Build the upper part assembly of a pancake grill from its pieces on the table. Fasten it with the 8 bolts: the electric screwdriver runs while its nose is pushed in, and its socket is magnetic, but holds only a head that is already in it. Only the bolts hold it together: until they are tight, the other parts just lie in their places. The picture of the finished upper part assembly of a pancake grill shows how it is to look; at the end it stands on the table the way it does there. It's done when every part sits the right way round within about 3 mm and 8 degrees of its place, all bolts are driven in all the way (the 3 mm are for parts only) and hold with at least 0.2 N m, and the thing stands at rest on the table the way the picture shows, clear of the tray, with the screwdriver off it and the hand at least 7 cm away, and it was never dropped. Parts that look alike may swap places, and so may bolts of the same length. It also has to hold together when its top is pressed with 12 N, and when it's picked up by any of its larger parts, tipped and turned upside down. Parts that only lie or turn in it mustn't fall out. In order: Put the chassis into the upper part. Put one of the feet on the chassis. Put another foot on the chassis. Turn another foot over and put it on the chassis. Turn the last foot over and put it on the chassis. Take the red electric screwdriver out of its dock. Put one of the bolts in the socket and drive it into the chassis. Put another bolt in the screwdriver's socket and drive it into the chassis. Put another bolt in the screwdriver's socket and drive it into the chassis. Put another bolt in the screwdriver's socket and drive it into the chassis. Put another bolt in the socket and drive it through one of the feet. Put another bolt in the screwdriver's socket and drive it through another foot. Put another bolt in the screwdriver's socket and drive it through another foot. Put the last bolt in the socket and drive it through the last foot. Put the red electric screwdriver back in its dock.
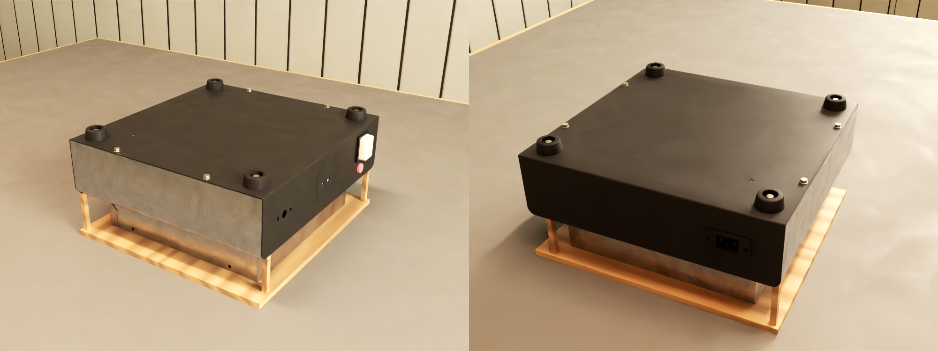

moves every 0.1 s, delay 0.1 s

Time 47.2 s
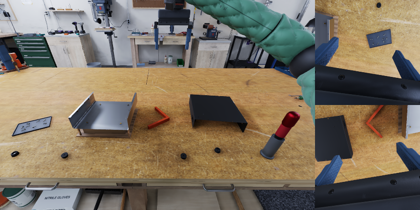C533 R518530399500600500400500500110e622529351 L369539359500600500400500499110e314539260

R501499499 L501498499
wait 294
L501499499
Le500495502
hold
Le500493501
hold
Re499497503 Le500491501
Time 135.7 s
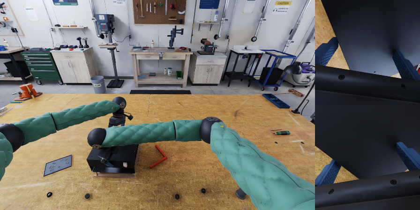C533 R447667373517594529535467588110e564605358 L435668411485593467465464414110e364594332

R503510513 L501514488
R503510513504504501500 L501514488495504498500
R503510513 L501514487
R503510513 L501513488
R503510513 L501513488
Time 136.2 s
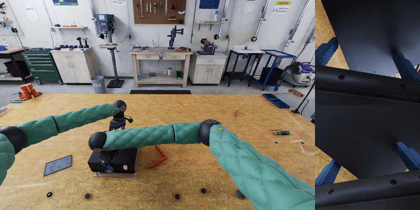C533 R447674373517594529535467588110e563607357 L435674411486593467465464414110e365597332

R504509513 L501513488
R504507513 L501511488
R504505513 L501508488
R503502513 L501506488
R503502513 L501505488496504498500
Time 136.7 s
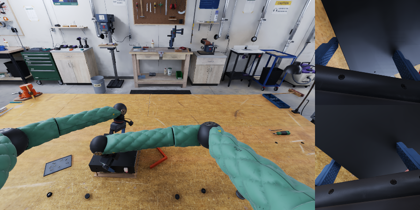C533 R447679373517594529535467588110e563610356 L435680411486593467465464414110e366599332

R504501513 L501505488
R504501513504504501500 L501505488
R504501513
L501504488
R503500511 L501504490
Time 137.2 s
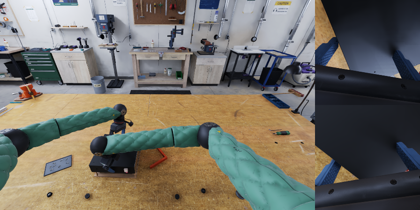C533 R447680373517594529534467588110e562611356 L435681412486593467464464414110e366600332

R503500508 L501503492
R502499506 L501502494
R501499504 L500502496
R501498503 L500502498
R500498501 L500501499
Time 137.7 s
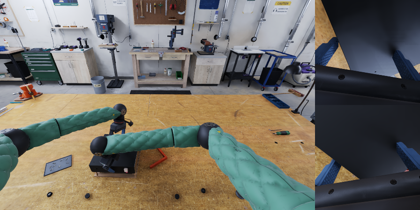C533 R447680374518594529536466587110e562611356 L435681412487593466463463415110e366600333

R500498500 L500501500
R499498499 L500500501
R500497497 L501499503
R500497495 L501498505
R501496494501500500500 L501497505
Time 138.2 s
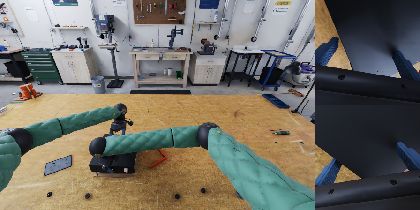C533 R446680373518593531538464585110e562611356 L435681413486592463462461416110e368600334

R501496494 L501496504
R501496495
hold
L501497499
hold
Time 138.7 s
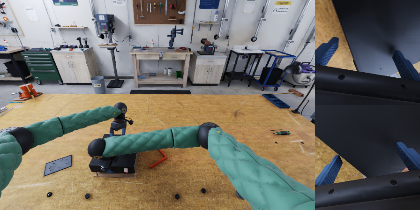C533 R446679371518593532538463585110e562611356 L435680415486592464461462416110e369600334

hold
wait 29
R501500499
R501502499
R501503499
R501503499
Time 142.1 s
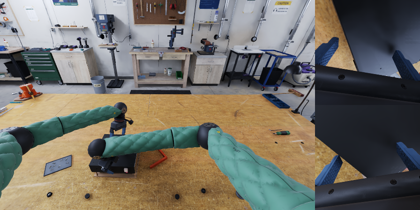C533 R446680371518593532538464585110e562611355 L435680415486592464461462416110e369600334

R500503499
R500503499
R501498499
hold
hold
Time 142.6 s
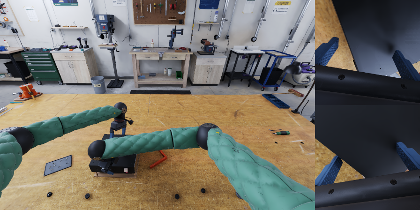C533 R446681371518593533538463585110e561611356 L434680415486592464461462416110e369600335

hold
hold
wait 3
R500500499
R500502499
R501504499
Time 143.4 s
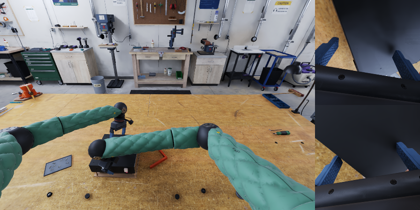C533 R446681371518593532538463585110e562611355 L435680415486592464461462416110e369600334

R501505499
R502505499
R503505499
hold
R504505498
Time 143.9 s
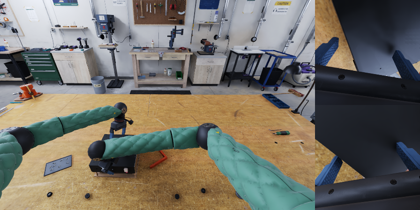C533 R446681371518592534537461584110e561611356 L434680415486592464461462416110e369600335

hold
R504505498
hold
hold
hold
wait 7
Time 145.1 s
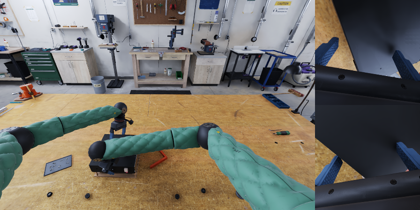C533 R447681371518592535536461585110e562611356 L435680415486592464461462416110e370600335

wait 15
R505505499
hold
R505505498
hold
hold
hold
hold
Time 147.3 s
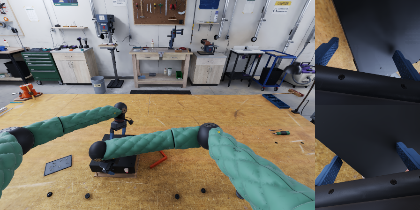C533 R447681371518592535536461585110e562611356 L435680415486592464461462416110e370600335

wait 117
L501494499
R503505499 L501485501
R502505499 L501475503
R501505499 L501468504
L500462506501500500500
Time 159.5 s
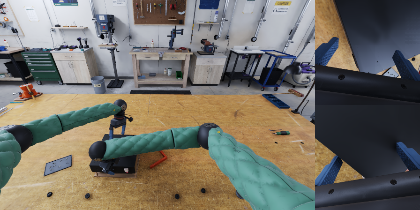C533 R447681371518592535537461584110e562611356 L435673416487592464461462416110e369598335

R501504499 L497456511502500499500
R501503499 L493452516503501499500
R501501499 L489453521503501499500
R501499500 L483462516503501498500
R501498500 L472473500504501498500
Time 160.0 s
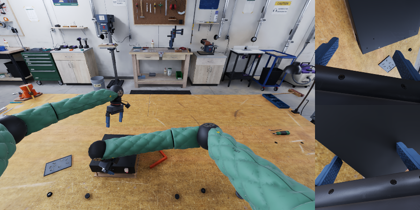C533 R447681371518592534537462584110e562611356 L431651424488594468459466415110e367588337

R501496499 L463486482504501498487
R500495497 L464499469504501498500
R500492497 L467508463505501498480
R502489497 L471512462504501499500
R504485497 L472513461503500499493
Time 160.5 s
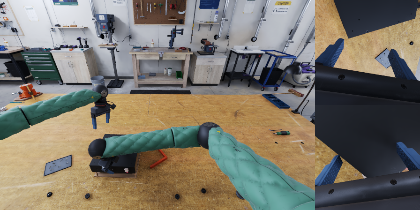C533 R447679371518593532537463585110e563611356 L413649412491597477456475414090e349584322

R504481496 L474514462503500499500
R503476495 L472515461503501498494
R502471494 L472516459503501498500
R503468492 L471516459503500499494
R505467488e500479507 L472515460503500499500
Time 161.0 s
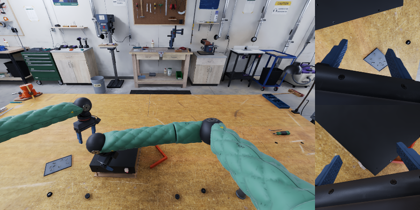C533 R449667369518593532537463585110e565606358 L398658391493598483455481413071e332585300

R507468486e500468510 L473514461503501498493
R509468484e500461511 L473514461503501499500
R510469482e500460510 L472515460503501499494
R511471481e501459509 L473515460503501499500
R511473481e500460507 L472515460503500498493
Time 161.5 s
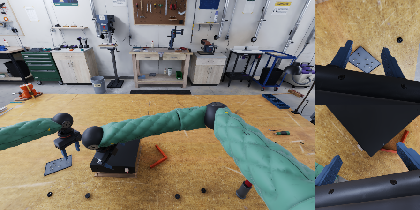C533 R453651361518593532537463585110e567589363 L383666371495599489453488413058e320581276

R511476483 L473516461503500498500
R509480486e501484502 L472517461503501499491
R507487490e499487502 L474521462504501499500
R505490494e497487501 L476522465504501498496e493488470
L476527465503501498500
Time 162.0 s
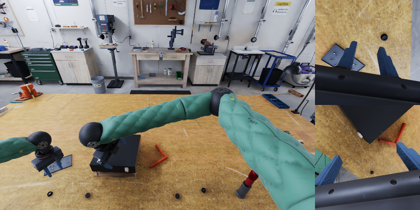C533 R457640355518593532537463585110e569573366 L368676351497600495452495413038e313573254

L479530470503501499500
L486535477503501499500
L492533486
L497527494502500500500
L500517498
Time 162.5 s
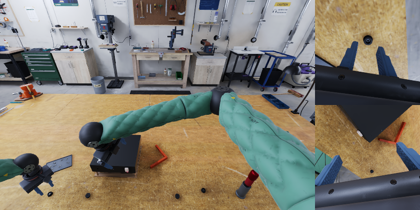C533 R457640355518593532538464585110e569572366 L360694339500600500450500413038e312570244

L501506499
L501500499500500500500
hold
hold
hold
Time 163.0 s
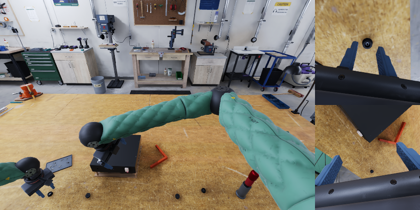C533 R457640354518593532538464585110e569572366 L360698339500600500450500413038e312572245

hold
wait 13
L500502499
L499509499
L500513499
L500512499
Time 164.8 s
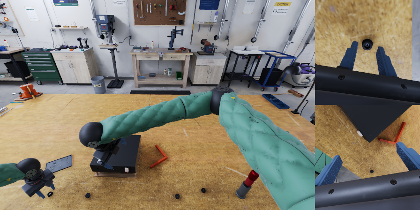C533 R457640355518593532538464585110e569572366 L359701339500600500450500413038e312573246

L501507499
hold
L501499499
L501498499500500500462
hold
hold
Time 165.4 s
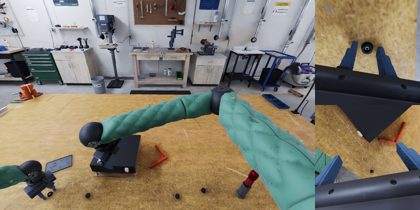C533 R457640354518593532538464585110e569572366 L359704339500600500450500413038e312574248

hold
hold
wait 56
R505500498500500500497 L501497499
R514503497499499500500 L501492499
R526507496497497500492 L501487499
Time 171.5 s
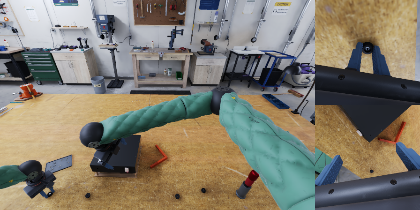C533 R459641354518593532537464585107e570572366 L360703339500600500450500413021e312574247

R538511495496495500500 L502482499
R546515495496494500493 L504478501
R549517494496494501500 L507474503
R550517494495494501493 L512471506
R551517495495493500500 L518470509
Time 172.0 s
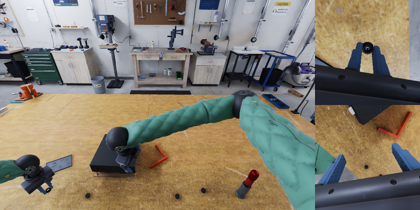C533 R480648352514595527529470591086e591575364 L361693340500600500450500413021e311571245

R549516495495493500493e548503486 L522472511
R549517495495494500500 L525475513e503506517
R548516496495494500493 L525477514
R550516496496494501500 L528478515
R550517495496493501494 L529481515
